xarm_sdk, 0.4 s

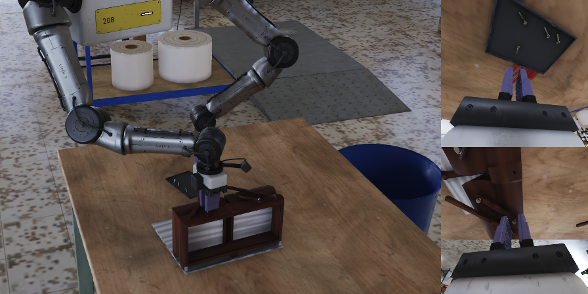R 514 -10 196, 0 0 -100, 100 -10 0, 16. L 143 222 63, 0 0 -100, -97 -24 0, 10. Base. Camera 1778 -906 1174, -71 52 -46, 58 81 2
right.set_servo_cartesian([513.9, -10.2, 195.8, 179.8, -0.1, 84.4])
right.set_gripper_position(144)
left.set_servo_cartesian([143.2, 221.7, 63.2, -179.8, 0.2, -75.9])
left.set_gripper_position(90)
base.move(0.0, 0.0, 0.0)

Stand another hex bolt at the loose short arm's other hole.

right.set_servo_cartesian([512.8, -16.6, 200.8, 179.8, -0.1, 84.4])
left.set_servo_cartesian([143.1, 221.7, 63.2, -179.8, 0.2, -75.9])
base.move(0.1, 0.2, 0.0)
